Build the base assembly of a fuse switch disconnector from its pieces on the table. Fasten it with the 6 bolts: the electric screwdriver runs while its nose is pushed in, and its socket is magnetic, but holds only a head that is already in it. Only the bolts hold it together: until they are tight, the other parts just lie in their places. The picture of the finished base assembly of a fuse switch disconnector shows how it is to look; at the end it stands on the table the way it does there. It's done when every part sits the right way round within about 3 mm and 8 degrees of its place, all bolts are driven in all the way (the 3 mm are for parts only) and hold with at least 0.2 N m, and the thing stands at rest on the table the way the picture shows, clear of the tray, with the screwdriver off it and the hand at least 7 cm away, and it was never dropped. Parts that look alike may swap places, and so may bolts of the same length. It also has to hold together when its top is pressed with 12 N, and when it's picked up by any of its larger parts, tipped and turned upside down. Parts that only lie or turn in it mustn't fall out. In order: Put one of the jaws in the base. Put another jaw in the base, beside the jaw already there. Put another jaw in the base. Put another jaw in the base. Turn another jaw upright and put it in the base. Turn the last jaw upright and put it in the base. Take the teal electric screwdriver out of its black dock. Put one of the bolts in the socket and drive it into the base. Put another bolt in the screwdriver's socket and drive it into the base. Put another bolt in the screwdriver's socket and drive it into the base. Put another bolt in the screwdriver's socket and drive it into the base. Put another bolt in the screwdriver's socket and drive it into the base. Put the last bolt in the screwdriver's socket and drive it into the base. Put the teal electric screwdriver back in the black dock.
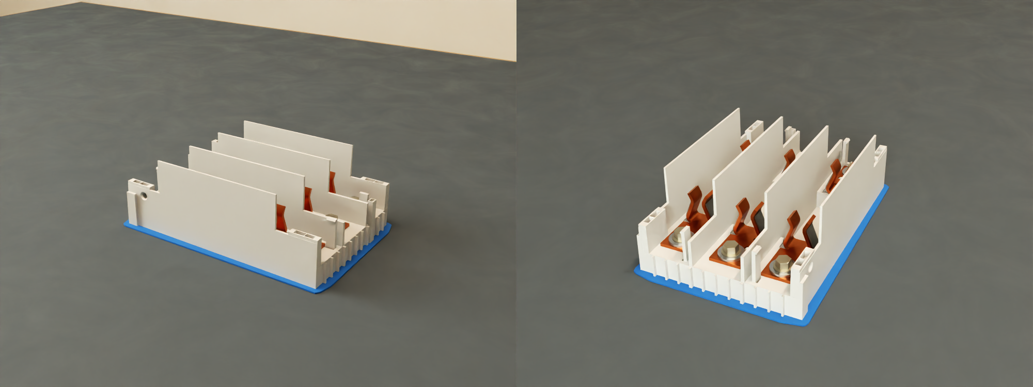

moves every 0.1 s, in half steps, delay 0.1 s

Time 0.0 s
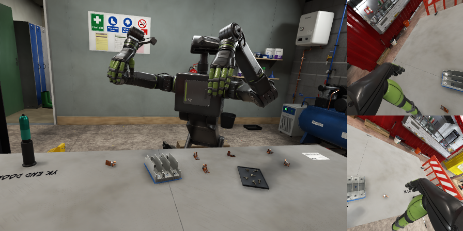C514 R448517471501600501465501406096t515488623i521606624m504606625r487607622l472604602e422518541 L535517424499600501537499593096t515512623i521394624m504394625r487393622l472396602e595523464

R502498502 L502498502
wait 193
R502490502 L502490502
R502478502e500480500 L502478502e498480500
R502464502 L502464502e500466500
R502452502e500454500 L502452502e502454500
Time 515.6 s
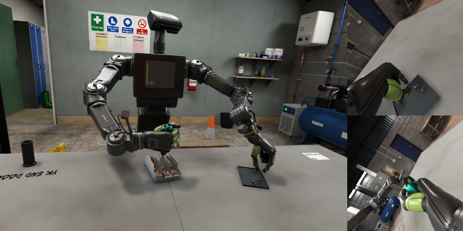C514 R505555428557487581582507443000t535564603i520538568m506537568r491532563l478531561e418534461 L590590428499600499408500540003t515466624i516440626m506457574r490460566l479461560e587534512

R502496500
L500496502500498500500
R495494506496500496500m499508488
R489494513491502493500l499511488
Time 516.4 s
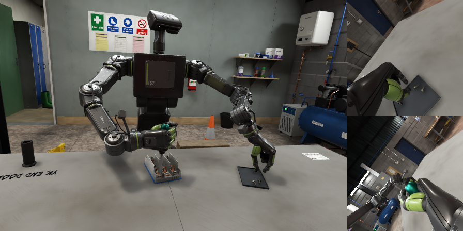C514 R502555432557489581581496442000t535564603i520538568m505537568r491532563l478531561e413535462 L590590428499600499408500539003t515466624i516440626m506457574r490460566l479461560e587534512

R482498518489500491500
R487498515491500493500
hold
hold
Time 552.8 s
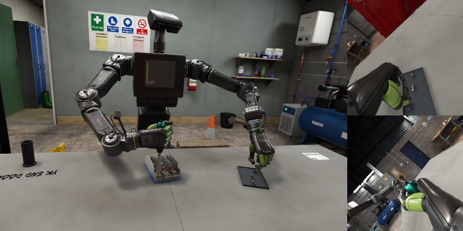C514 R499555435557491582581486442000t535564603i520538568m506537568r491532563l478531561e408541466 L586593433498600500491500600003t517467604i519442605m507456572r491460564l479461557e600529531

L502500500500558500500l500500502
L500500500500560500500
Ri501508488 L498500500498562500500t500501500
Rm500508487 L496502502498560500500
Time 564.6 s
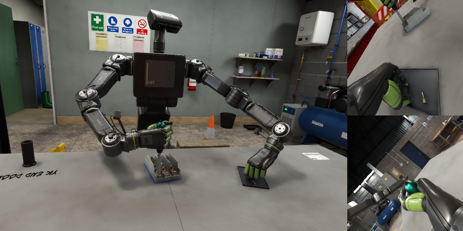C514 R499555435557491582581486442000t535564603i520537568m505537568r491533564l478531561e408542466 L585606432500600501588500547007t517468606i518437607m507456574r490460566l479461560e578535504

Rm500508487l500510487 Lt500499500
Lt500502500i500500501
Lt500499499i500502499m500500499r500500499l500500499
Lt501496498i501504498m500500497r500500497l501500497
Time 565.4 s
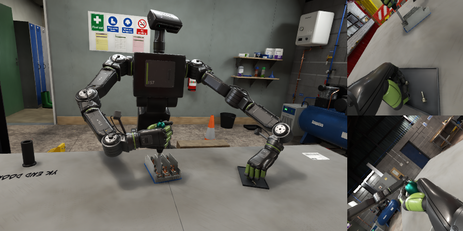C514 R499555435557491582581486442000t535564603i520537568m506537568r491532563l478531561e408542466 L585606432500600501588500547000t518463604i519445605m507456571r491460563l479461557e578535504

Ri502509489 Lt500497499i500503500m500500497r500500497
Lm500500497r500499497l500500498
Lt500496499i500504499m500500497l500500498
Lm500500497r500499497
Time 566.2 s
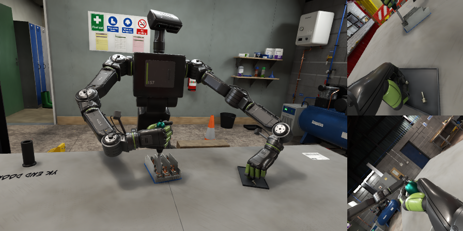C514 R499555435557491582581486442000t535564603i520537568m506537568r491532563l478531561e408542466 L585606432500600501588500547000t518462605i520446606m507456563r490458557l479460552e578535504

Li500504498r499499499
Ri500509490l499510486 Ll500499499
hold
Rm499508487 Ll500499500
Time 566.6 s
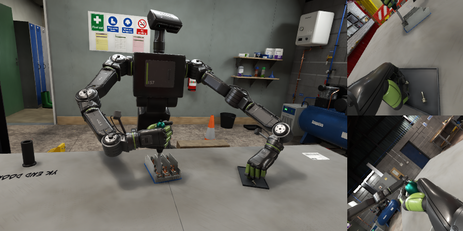C514 R499555435557491582581486442000t535564603i520537568m506537568r490532563l478531561e408542466 L585606432500600501588500547000t518462605i519446606m507455562r490457556l478459551e578535504

Ri501509489 Li501505498
hold
Rr499511490l500510487
L498496504
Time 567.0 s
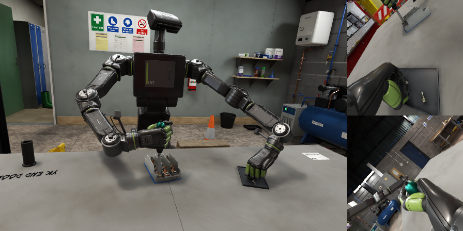C514 R499555435557491582581486442000t535564603i520538569m505537568r490532563l478531561e408542466 L585606432500600501588500547000t518462605i519447606m507455562r490457556l478458551e578535504

Rm500508487 L498492504
L500482504t501496499
L500474504
L496472504498500500500i501505497
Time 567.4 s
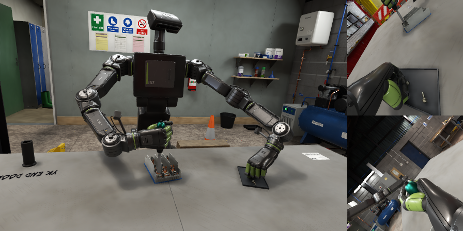C514 R499555435557491582581486442000t535564603i520538569m505537568r491532563l478531561e408542466 L585605432500600501588499547000t518461605i519447607m507455562r490457556l478458551e580534506

L495476506
Ri501508488
Rm501508487
L496496502
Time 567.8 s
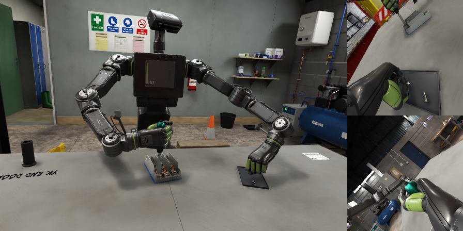C514 R499555435557491582581486442000t535564603i520538569m505537568r491532563l478531561e408542467 L585601432500600500588500547000t518461605i519447607m507455562r490457556l478458551e584534509

hold
hold
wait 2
R498494502 L498494502t501492496i502509494m500500501r500500501
R498484502m500508487 L498488502t502486492i503514490m500500502l501501501
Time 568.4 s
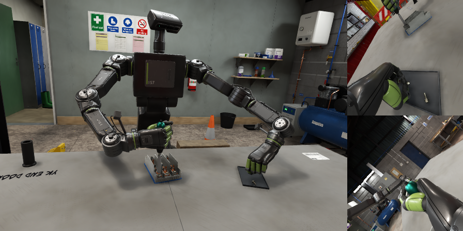C514 R499555435557491582581486442000t535564603i520538568m506537568r491532563l478531561e408542467 L585601432500600500588500547000t518461605i519447607m507455562r490457556l478458551e584534509

R498470504r499511490 L496480504502500502500t502483489i504517487m500500501
R500454504 L491472507505496507500r500500499
R507442509 L483468512511492515500t502483489m500500499l500499499
R520438518 L472468518518488524500r500499499
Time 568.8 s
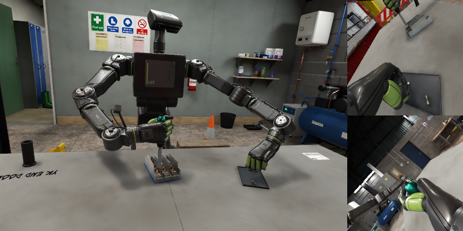C514 R499548436557491582581486442000t535564603i520538568m506537568r491532563l478531561e406539466 L584596433496600503587502548000t518461605i519447607m507455564r490458557l478459552e585533509

R535442531 L464472519523484532500
R554450547 L458474522529480539500i504517487
R567458558 L455476526532478543500
R573464561 L453478528532478545500t502483490
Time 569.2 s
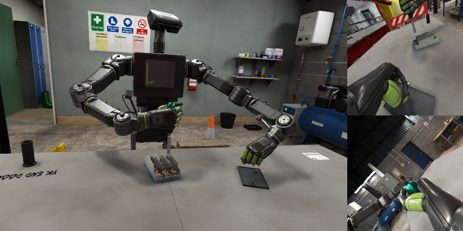C514 R511536445557491582581486443000t535564603i520538568m506537568r491532563l478531561e404535465 L574590438465591521576514563000t518461605i519447607m507455563r490457556l478458551e583533508

R573464559m499508487 L453480530532478545500
R573462559i502508488 L453478528532478543500
R571462559l500511487e537482485 L455478528532478543500i504517486
R571460561e542474484 L455480530532476545500e514534543
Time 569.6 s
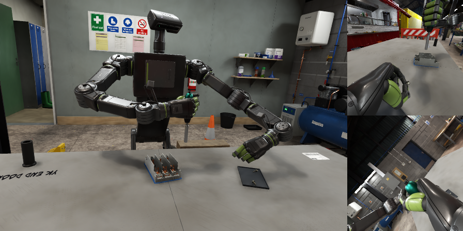C514 R527529458556491582581486443000t535564603i520537568m505537568r491532563l478531561e411534462 L564585443434568532559520578000t518461605i519447607m507455563r490457556l478458551e584540513

R569460559e546472484 L453484532532476545500
R562466552 L451484534532478543500
R550474543i501509489m500508487 L449484533532478545500
R535478531 L449482533532476545500
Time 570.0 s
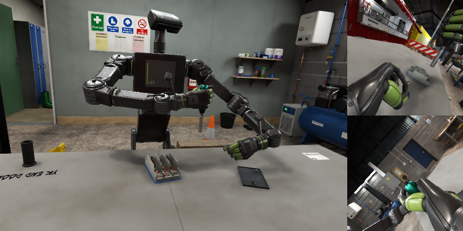C514 R540523468556491582581486443000t535563603i521537568m505537568r491532563l479531561e419530460 L554581449413538532540517590000t518461605i519447607m507455563r490457556l478458551e587546523

R518484520i500509489 L447482531530478543500e491556574
R505492509e508488497 L447480529529480539500e477560572
L449478528523484532500
L456474520516488522500e489526549
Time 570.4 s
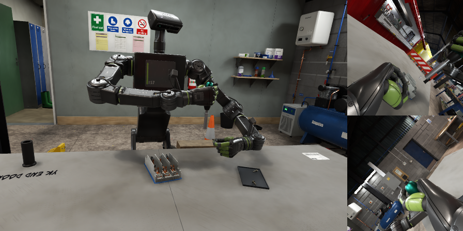C514 R544521471557491582581487443000t535564603i520537568m505537568r491532563l479531561e423529460 L543576455402504522522505597000t518461605i519447607m507455563r490457556l478458551e586558539

R498498502l499510488 L463472515509492513500
R498496502498500502500 L469472509
R498496502 L477476506500500502500
Rm501508487 L486484503
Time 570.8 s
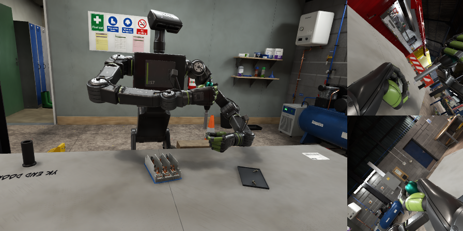C514 R544520471557492582581487443000t535564603i520537568m505537568r491533563l478531561e423528460 L536571457402494517517502599000t518461605i519447607m507455563r490457556l478458551e585561547

L490490503
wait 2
Rl500510487
hold
Li504518485
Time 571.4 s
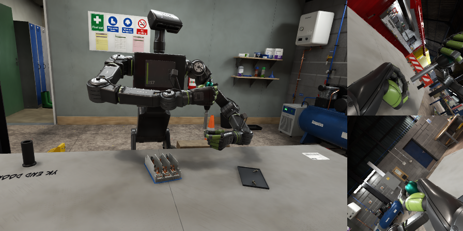C514 R544521471557492582581487443000t535564603i520537568m506537568r491533563l478531561e423528459 L534569458402494517517502598000t518461606i519447607m507455563r490457556l478458551e585561548

Rm500508487
hold
hold
hold
Rr498511491
hold
Ri501509490
hold
hold
Rr499511490 Lt502483490
hold
hold
hold
Rm499508487
Rl499510487
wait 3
Rm500508487
L498496502500494500500
L498496504500486500500
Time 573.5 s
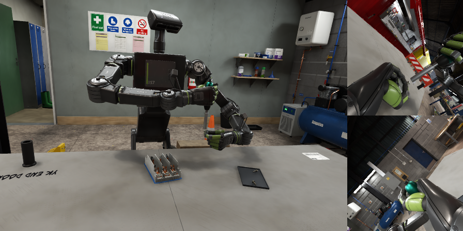C514 R544521471557492582581487443000t535564603i520538568m505537568r491533563l478531561e423528459 L534569457402494517517502599000t518461606i519447607m507455563r490457556l478458551e585561548

L500498504500476500500t502484491e488518543
Rm501508487 L500498504500464500500
Rl500510487 L497498506500454500500
L495498506500450500500i504518484
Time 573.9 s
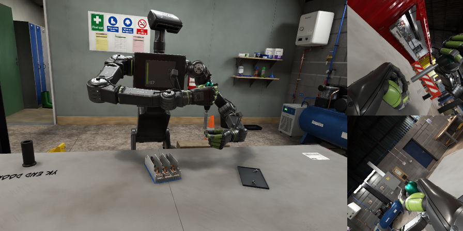C514 R544521471557492582581487443000t535564603i520538568m505537568r491533563l478531561e423528459 L535569457400494495495502600000t518461606i519447607m507455563r490457556l478458551e583564557

L495498506500452500500
L496498504500456500500
L498498502500468500500
L498498502500480500500
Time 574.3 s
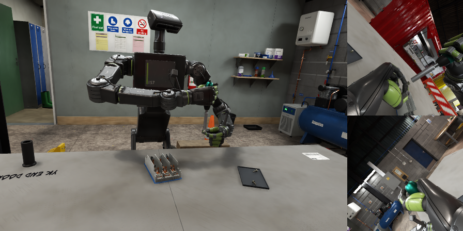C514 R544521471557492582581487443000t535564603i520538568m506537568r491533563l478531561e423528459 L535569457407494462462501593000t518461606i519447607m507455563r490457556l478458551e578567572

L498498502500490502500
hold
hold
hold
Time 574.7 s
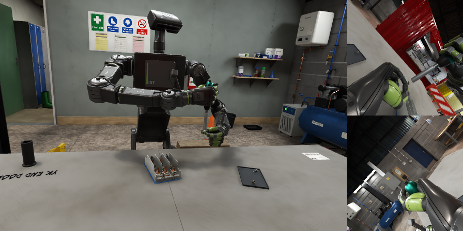C514 R544521471557492582581487443000t535564603i520538568m506537568r491532563l478531561e423528459 L535569457410494457457501590000t518461606i519447607m507455563r490457556l478458551e575569575

Rm500508487r499510489
hold
hold
hold
Rr499511490
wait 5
Rl499510486
Rm499508487
hold
hold
hold
Rl500510487
Rm500508487
hold
hold
hold
L496494500
Rm501508487 L496492500
Rr499511491 L494490499
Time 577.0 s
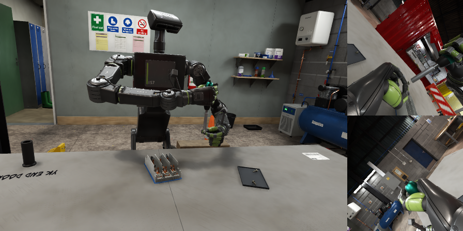C514 R544521471557492582581487443000t535564603i520538568m505537568r491532563l478531561e423528459 L535569456410494457457501590000t518461606i519447607m507455563r490457556l478458551e575569575

L494488497
L496488498
L498490500
hold
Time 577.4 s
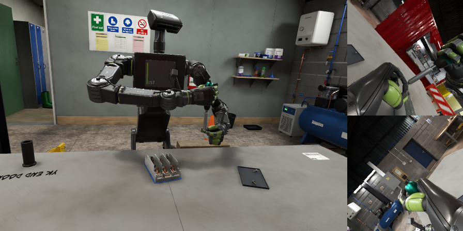C514 R544521471557492582581487443000t535564603i520538568m506537568r491533563l478531561e423528459 L534567456410494457457501590000t518461606i519447607m507455563r490457556l478458551e576568574

Rr498511490 Li505518483
L498496502
R498498502500500500500m500508487
hold
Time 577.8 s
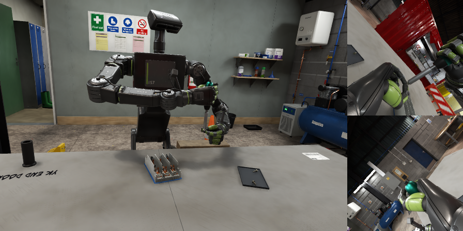C514 R544521471557492582581487443000t535564603i520538568m506537568r490533563l478531561e423528459 L534567456410494457457501590000t518461606i519447607m507455563r490457556l478458551e576568574

hold
L498496502
L498494502i505518483
Rr499511490 L500494502t502484492
hold
L498496502500512500500
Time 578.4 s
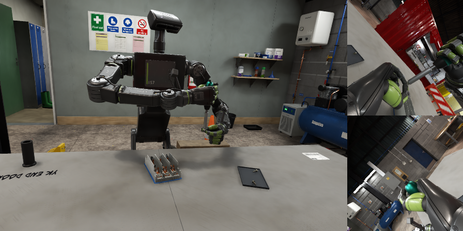C514 R544520471557492582581487443000t535564603i520538568m506537568r491533563l478531561e423528459 L535567456410494457457501590000t518461606i519447607m507455563r490457556l478458551e577567574

L498496500500526498500
L498496498500534498500e532482459
L498496498500534500500
Rm499508487 L498496500500534500500
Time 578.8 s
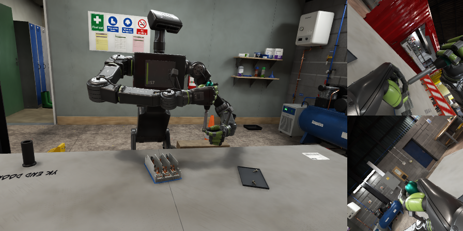C514 R544521471557492582581487443000t535564603i520538568m506537568r491533563l478531561e423528459 L534567456403494474474501597000t518461606i519447607m507455563r490457556l478458551e581565569

L498494500500534500500
L500494498500534500500
L498494498500534498500
L498496498500534498500
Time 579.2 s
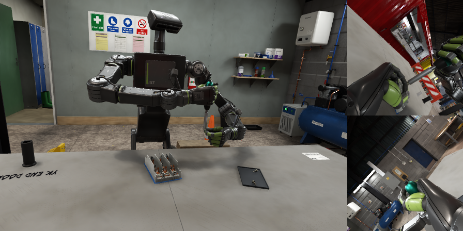C514 R544520471557492582581487443000t535564603i520538568m505537568r491533563l478531561e423528459 L534567457400493500500501600000t518461606i519447607m507455563r490457556l478458551e583563558

Rm500508487 L498496498500534500500e504486438
L498496500500534500500
L498496500498534500500
L498498500498534498500
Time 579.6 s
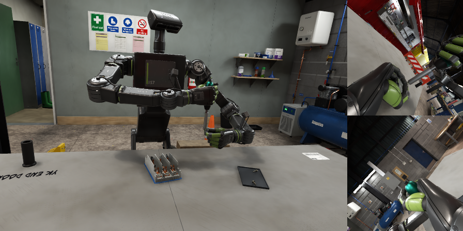C514 R544521471557492582581487443000t535564603i520538568m505537568r491533563l478531561e423528459 L534567457404493528528501596000t518460606i519447607m507455563r490457556l478458551e584561542

L496496500500534498500
L496496500500534498500
Rm501508487 L496498500500534500500t502485492
L496498500500534500500
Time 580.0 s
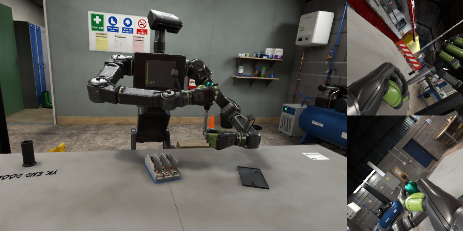C514 R544521471557492582581487443000t535564603i520538568m505537568r491533563l478531561e423528459 L534566457413494549549501587000t518461606i519447607m507455563r490457556l478458551e581558531

L496498500500532498500
L496498502502522500500
L496496504504510504500
L496496504505502507500
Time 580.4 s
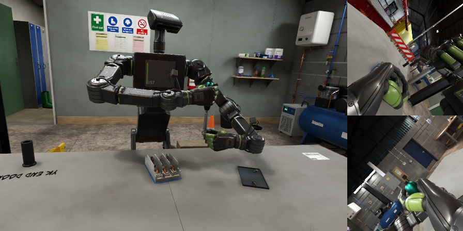C514 R544521471557491582581487443000t535564603i520538568m506537568r491533563l478531561e423528460 L534566458424491564565501576000t518461606i519447607m507455563r490457556l478458551e575555518

L496496502505500509500
L496496502
Rm500508487
L498496502
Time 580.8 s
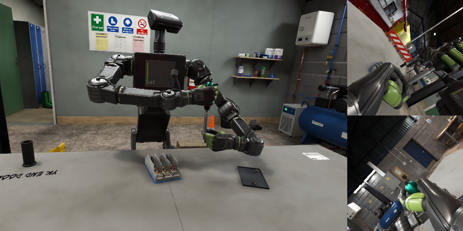C514 R544521471557492582581487443000t535564603i520538568m506537568r491533563l478531561e423528459 L534566458424487564565502576000t518461606i519447607m507455563r490457556l478458551e574555518

hold
hold
L498500504
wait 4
Lt501485492i505519482
hold
Rm499508487 L496496502t502481489i506521479
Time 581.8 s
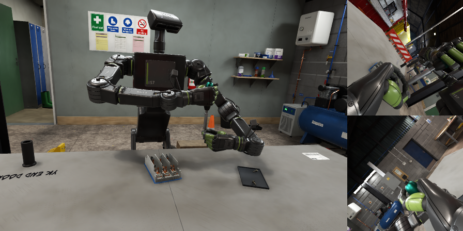C514 R544521471557491582581487443000t535564603i520538568m506537568r491533563l478531561e423528460 L534566458424487564565502576000t518461606i519447607m507455563r490457556l478458551e574556518

L498494502
Lt501490495i503512490
Lt500501500i500501500
Lt500502500i500498500
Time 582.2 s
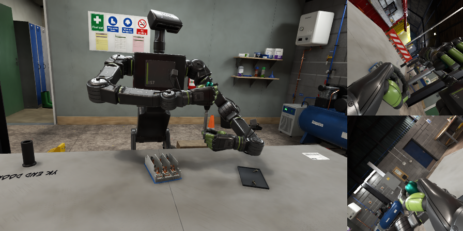C514 R544521471557491582581487443000t535564603i520538568m505537568r491533563l478531561e423528460 L534566458424487564565502576000t518461606i519447607m507455563r490457556l478458551e574556518

Rm500508487 Lt500505500i500496500
Li500496500
Lt500502500i499495500m500501503r500502502l500501502
Lm500501507r500501503l500501503
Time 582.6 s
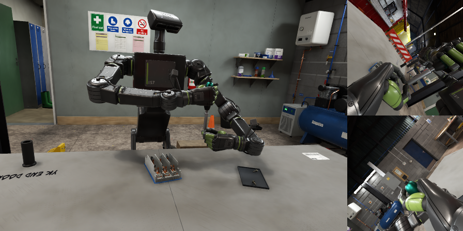C514 R544521471557491582581487443000t535564603i520538568m505537568r491533563l478531561e423528460 L534566458424487564565502576000t518465606i519444607m507455563r490457556l478458551e574555518

Lt499500500m500502507r500502507l501502506
Rm501508487 Lt499505501i499495500m499500506r500500505l501501503
Lm499500502r500501503l501502503
Lt500504500m500500502r500500502l501501503
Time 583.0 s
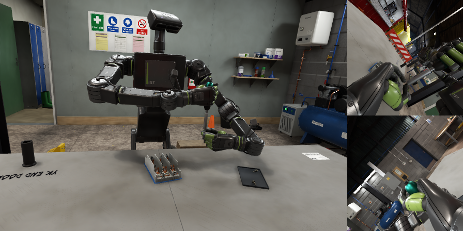C514 R544521471557491582581487443000t535564603i520538568m506537568r491533563l478531561e423528460 L534566458424487564565502576005t518467606i518438607m506457571r490459562l478460556e574555518

Rl500510488 Lm500500502r500500502
L498498500r500500502l500500502
L502500498m500499502r500500502l500500501
L508500497r500501501l500500501
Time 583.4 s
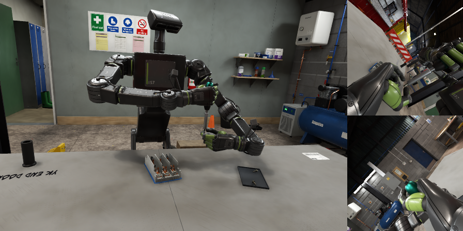C514 R544521471557491582581487443000t535564603i520538568m506537568r491533563l478531561e423528460 L534566458424487564565502576008t518470606i518436607m506457573r490459565l479461559e574555518

L517500493r500501501
L524498500500500500500
Rl500510487 L531498517
Rm500508487 L532498527
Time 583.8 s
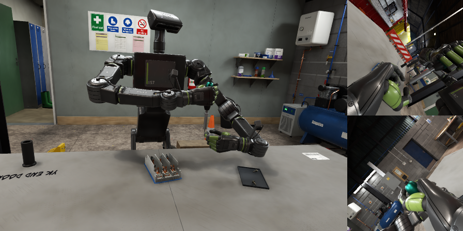C514 R544521471557491582581487443000t535564603i520538568m506537568r491533563l478531561e423528460 L539567457424486564565501576009t518470606i518436607m506456574r490460566l479461560e574554515

L524498524
L512498517
hold
hold
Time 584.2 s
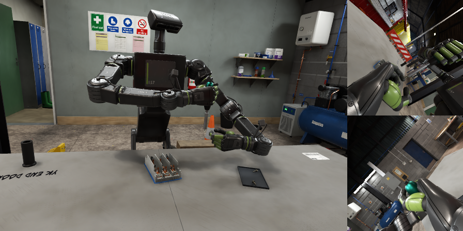C514 R544521471557491582581487443000t535564603i520538568m506537568r491533563l478531561e423528460 L544567461424487564565501576009t518470606i518436607m506456574r490460566l479461560e577554519

L498496502
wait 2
L498498502
Rl499510487
Rm499508487
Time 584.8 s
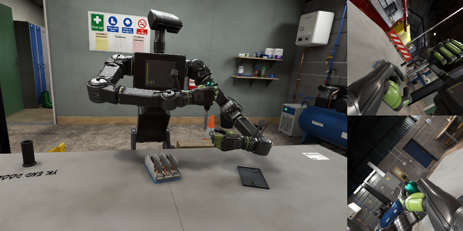C514 R544521471557491582581487443000t535564603i520538568m506537568r491533563l478531561e423528460 L544567461424486564565501576009t518470606i518436607m506456574r490460566l479461560e577554519

hold
hold
hold
hold
Rm500508487
hold
Rr499510489
hold
Rm501508487
hold
Rl500510487
hold
Rr499511490
hold
hold
hold
hold
hold
Rm500508487
Rr498511490
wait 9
Rm499508487r499511491
hold
hold
